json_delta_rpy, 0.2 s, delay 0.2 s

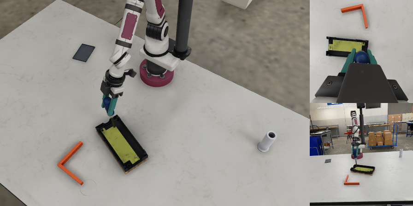R 379 25 182, 33 -12 -94, -34 -94 0, 35. Camera 766 509 1086, -47 -32 -83, -56 83 0

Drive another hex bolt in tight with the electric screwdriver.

{"arm": {"grip": 0.00}}
